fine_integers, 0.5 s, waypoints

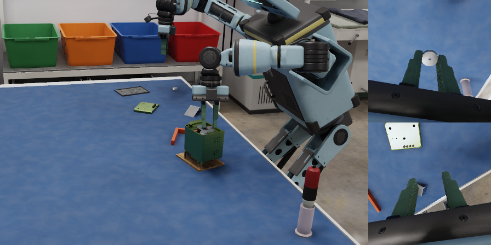R 498 -302 254, 1 -1 -100, -42 -91 0, 39. L 562 437 205, 5 25 -97, -97 25 1, 23. Base. Camera 1135 1829 807, -31 -88 -37, -95 31 5
49818,-30172,25411,30611,-6784,114,3855,56161,43700,20532,-17963,23151,2497,2330,0,0,0

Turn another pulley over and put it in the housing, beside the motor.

49816,-30149,25384,30612,-6780,116,3855,56167,43702,20529,-17963,23155,2501,0,1,-7753,0
